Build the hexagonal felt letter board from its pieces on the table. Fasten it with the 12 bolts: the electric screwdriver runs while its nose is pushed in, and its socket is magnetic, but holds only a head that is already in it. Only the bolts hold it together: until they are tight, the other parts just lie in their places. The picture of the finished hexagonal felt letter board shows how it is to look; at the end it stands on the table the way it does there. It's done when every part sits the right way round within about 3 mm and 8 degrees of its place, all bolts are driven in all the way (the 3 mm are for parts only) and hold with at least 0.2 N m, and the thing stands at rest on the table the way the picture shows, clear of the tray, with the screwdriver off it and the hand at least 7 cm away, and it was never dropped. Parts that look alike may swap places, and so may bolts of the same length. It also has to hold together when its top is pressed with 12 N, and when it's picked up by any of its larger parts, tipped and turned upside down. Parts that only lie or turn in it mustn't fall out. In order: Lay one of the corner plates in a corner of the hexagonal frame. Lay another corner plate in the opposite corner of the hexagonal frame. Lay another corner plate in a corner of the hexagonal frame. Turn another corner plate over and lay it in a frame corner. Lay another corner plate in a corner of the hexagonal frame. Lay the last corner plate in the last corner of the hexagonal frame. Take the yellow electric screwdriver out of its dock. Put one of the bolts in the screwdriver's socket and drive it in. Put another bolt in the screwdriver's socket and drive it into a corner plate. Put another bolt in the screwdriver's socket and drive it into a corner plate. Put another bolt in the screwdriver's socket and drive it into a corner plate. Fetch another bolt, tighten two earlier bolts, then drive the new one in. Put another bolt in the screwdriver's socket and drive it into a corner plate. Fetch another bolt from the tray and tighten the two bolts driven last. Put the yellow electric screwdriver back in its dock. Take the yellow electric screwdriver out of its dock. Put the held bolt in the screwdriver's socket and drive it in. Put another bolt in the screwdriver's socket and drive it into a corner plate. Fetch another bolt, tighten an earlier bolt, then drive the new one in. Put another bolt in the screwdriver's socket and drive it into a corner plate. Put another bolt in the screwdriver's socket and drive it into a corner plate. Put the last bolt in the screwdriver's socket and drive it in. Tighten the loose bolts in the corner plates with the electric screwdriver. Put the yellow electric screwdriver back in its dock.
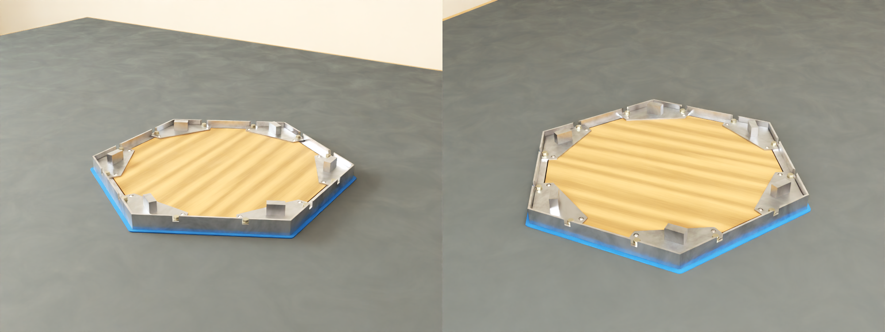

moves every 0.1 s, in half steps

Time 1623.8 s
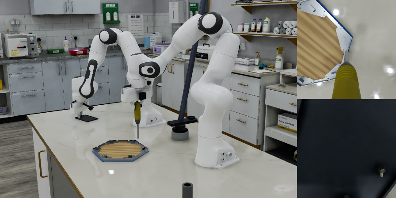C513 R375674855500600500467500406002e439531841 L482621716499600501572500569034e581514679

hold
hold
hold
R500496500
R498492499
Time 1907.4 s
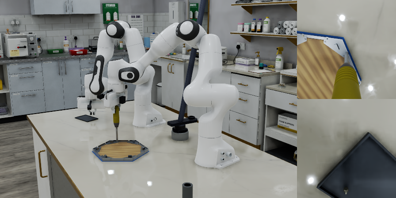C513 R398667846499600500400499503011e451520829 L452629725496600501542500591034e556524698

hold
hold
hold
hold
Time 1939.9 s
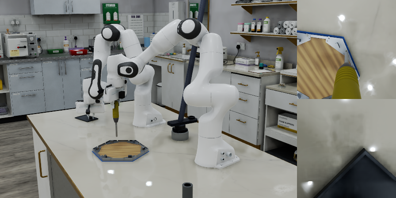C513 R396674844500600500400500503011e443525831 L451622725497600502542500591034e557521695

hold
hold
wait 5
R500498500
R501492503
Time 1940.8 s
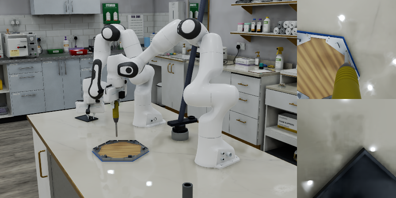C513 R396673844500600500400500503011e444524831 L451622725497600502542500591034e557521695

R502486505
R502480510500500500503
R500476513
R499476515
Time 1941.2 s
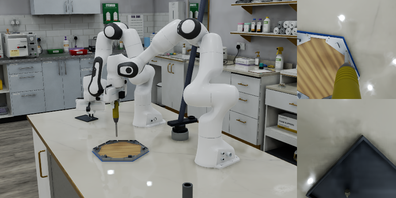C513 R396670846500600500400500503013e448522830 L451622725497600502542500591034e557521695

R500480513500500500497
R499488511
R499494506
hold
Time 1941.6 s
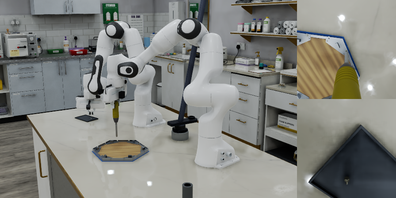C513 R396667849500600500400500503010e451520830 L451622725497600502542500591034e557521695

hold
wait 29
R500502500
R500504500
R500510500
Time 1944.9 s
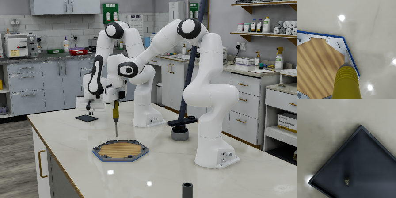C513 R396667849500600500400500503010e450521830 L451622725497600502542500591034e557521695

R499518502
R500524500
R500522500
R500518500
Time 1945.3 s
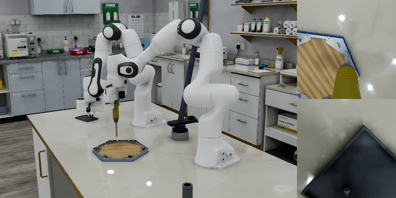C513 R396672849500600500400500503010e446523832 L451622725497600502542500591034e557521695

R500512500
R500508500
R500504500
R500504500
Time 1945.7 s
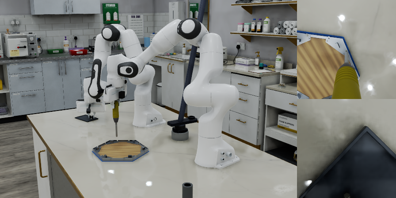C513 R396673849500600500400500503010e444525832 L451622725497600502542500591034e557521695

hold
R500502500
hold
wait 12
R500500500500500500491
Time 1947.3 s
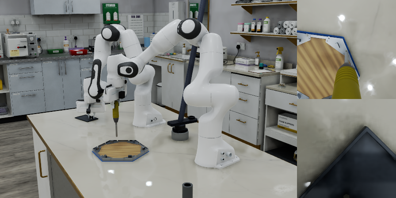C513 R396674849500600500400500503010e444525833 L451622725497600502542500591034e557521695

hold
hold
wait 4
R500498500
R500494500
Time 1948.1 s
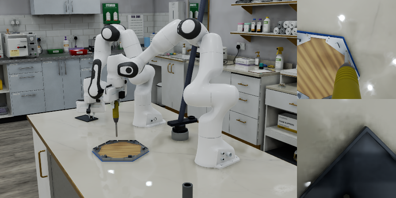C513 R396674849500600500400500503002e444525833 L451622725497600502542500591034e557521695

R500488500
R500486500
R500488500
R500490500
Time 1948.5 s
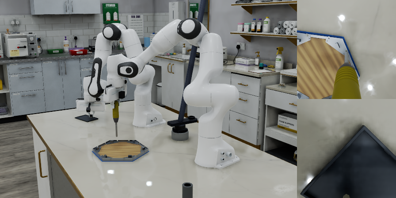C513 R396671849500600500400500503002e446523832 L451622725497600502542500591034e557521695

hold
hold
hold
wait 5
R500498500
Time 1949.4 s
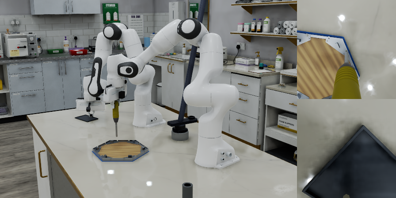C513 R396671849500600500400500503002e447523831 L451622725497600502542500591034e557521695

R500494500
R500490496
R504484484496496496500
R507478468491492491500
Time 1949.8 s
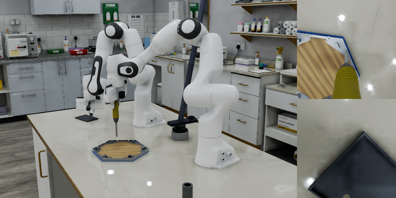C513 R397668846502600498400502501002e449521830 L451622725497600502542500591034e557521695

R513476448484490487500
R516478428479486485500e531484491
R520482411475484483500
R525484401471482481500
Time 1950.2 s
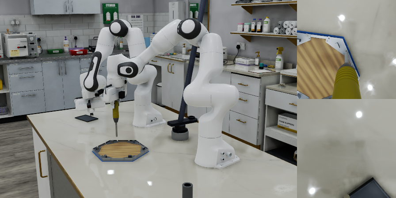C513 R401664830514598483401513489002e455518828 L451622725497600502542500591034e557521695

R528486395469482482500
R527486397467482481500
R527486397466484483500
R528484395465484485500
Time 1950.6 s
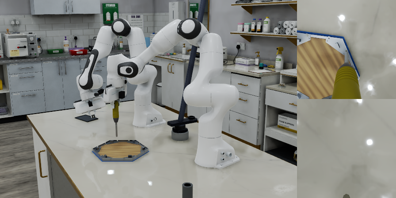C513 R407660807530589464406520472002e456517823 L451622725497600502542500591034e557521695

R528484395465484485500
R527484397465484485500
R525484396464486487500
R525484396464488487500e472514511
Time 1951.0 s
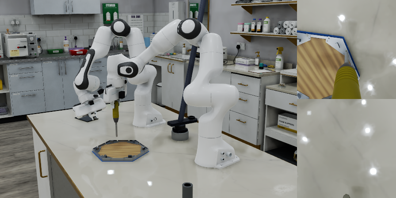C513 R413657785543574448412521456002e453518822 L451622725497600502542500591034e557521695

R527486397464488487500
R524486398463488488500
R524486398461490489500
R524484398461492489500
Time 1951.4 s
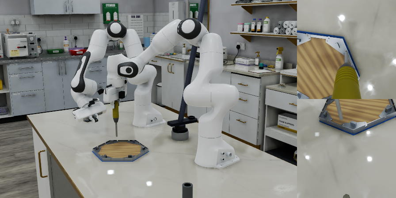C513 R418654763554554435419514444002e445522824 L451622725497600502542500591034e557521695

R526482399462492490500e449538521
R524482403463492493500
R522486412466494492500
R517490426471498492500
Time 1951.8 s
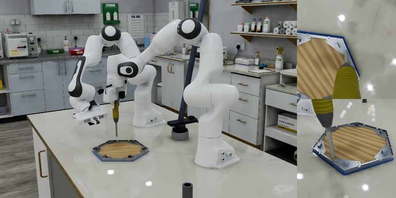C513 R424650743561533428423504436002e435531827 L451622725497600502542500591034e557521695

R511492447480500495500
R507496468487500498500
R503498486
hold
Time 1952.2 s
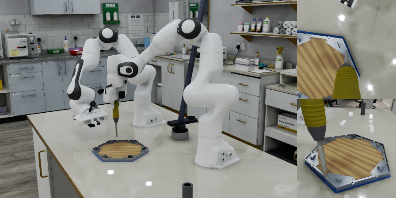C513 R425649737562526426423500436002e430535828 L451622725497600502542500591034e557521695

hold
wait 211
L499496502
L491490504500504500500
L482480509500510500500
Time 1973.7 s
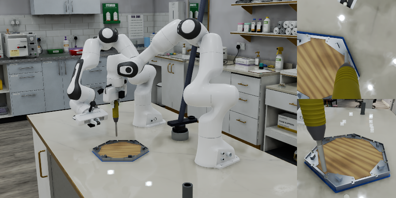C513 R425649737562526426423500436002e430535828 L451621725497600502543500590034e557521695

L466466514500520500500
L453452523500528500500
L440442530500532500500
L432436533502536501500
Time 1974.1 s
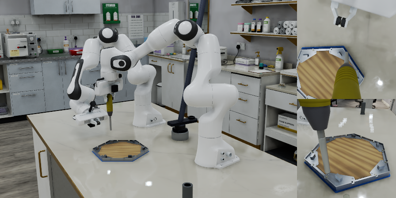C513 R425649737561526426423500436002e430535828 L441612730497600502560500580034e552524697

L433436531501536503500
L437442527501534503500
L450458524502528501500
L462476517502520501500
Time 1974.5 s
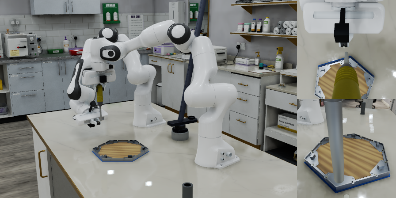C513 R425649737561526426423500436002e430535828 L428600736498600502578500562034e542530700

L479490512502512501500
L490498506
L496500503
hold
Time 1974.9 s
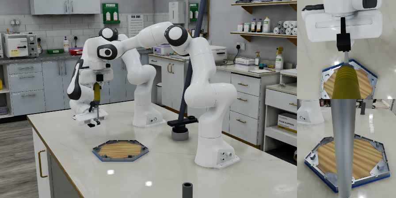C513 R425649737562526426423500436002e430535828 L425599738498600503581500558034e540532701

hold
hold
L500498500500502500500
hold
hold
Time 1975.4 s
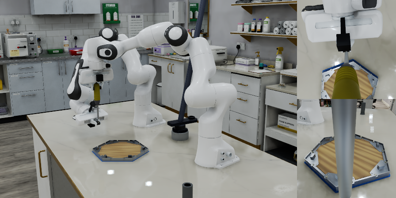C513 R425649737562526426423500436002e430535828 L425599738498600503582500557034e540532701

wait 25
L502502496
L503506495
L502508496
L501506498
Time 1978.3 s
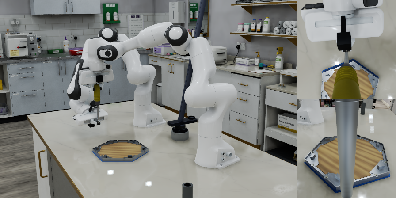C513 R425649737562526426423500436002e430535828 L425600737498600503582500557034e540531701

L500506500
hold
L500502500
hold
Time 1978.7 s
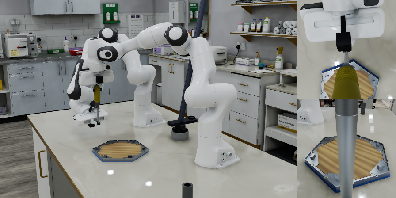C513 R425649737562526426423500436002e430535828 L425602737498600503582500557034e540532701

L500500500
L500500500
hold
hold
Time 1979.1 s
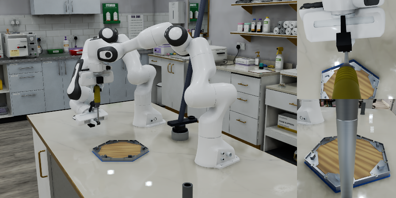C513 R425649737562526426423500436002e430535828 L425602737498600503582500557034e540532701

L500500500
hold
hold
L500498500
L500500500
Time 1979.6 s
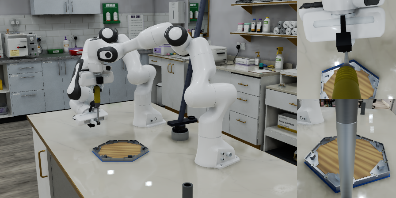C513 R425649737562526426423500436002e430535828 L425602737498600503582500557034e540532701

L500502500
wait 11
R500500500500500500514
R500500500500500500508
hold
hold
hold
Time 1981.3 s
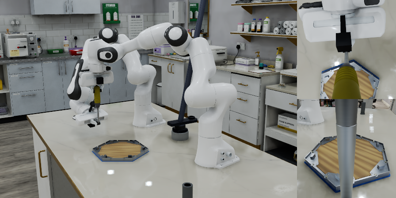C513 R425649737562526426423500436002e430535828 L425603737498600503582500557034e540532701

hold
hold
hold
hold
hold
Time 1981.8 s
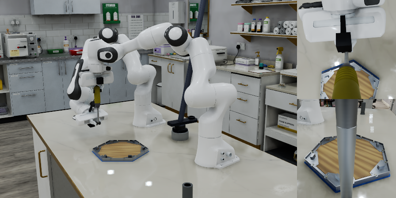C513 R425649737562526426423500436010e430535828 L425603737498600503582500557034e540532701

L500496500
R496500503 L500494500
R493502505 L501490498
R490504511 L503490495
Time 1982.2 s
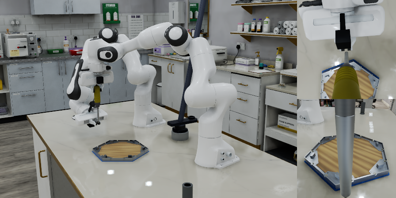C513 R424650738561526426423500436010e430535828 L425602737498600503582500557034e540532701

R491504513 L508496488
R488502514 L514506480
R490502511 L522522466e516480481
R492502507 L529540452
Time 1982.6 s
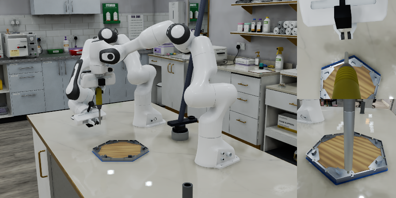C513 R422650740562526426423500436010e430536829 L429605731497600503582500557034e543529699

R496502504 L531550446
L531554446498500499500
L529552452
L523544462
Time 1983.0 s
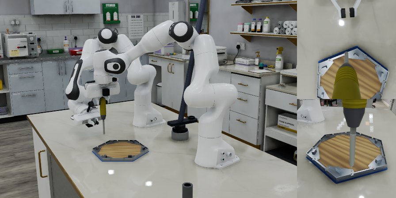C513 R421650741562526426423500436010e429536830 L435617720498600503582500557034e546525695

L516532477
L508520488
L503510495
hold
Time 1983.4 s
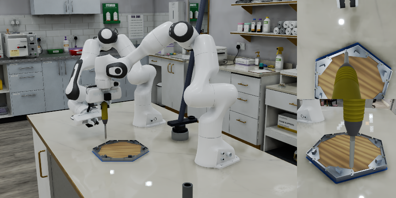C513 R421650741562526426423500436010e429536830 L437621718498600503582500557034e546525695

hold
hold
hold
hold
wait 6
